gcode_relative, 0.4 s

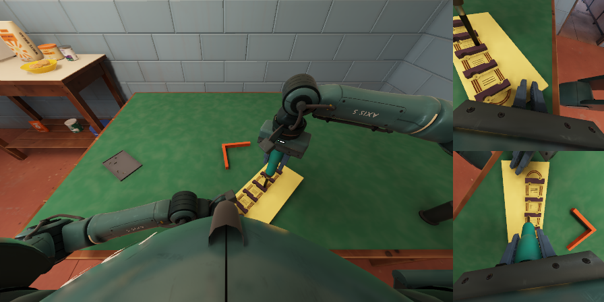R 380 -139 165, 0 0 -100, 50 86 0, 35. L 250 -60 28, 0 -77 -64, -100 0 0, 10. Base. Head 0 48. Camera 108 0 516, 67 0 -74, 0 -100 0

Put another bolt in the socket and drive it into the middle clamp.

T1 G91 G1 X0.1 Y1.0 Z-0.1 A0.0 B0.0 C0.0 S0.9
T2 G91 G1 X0.0 Y0.0 Z0.0 A0.0 B0.0 C0.0 S9.8
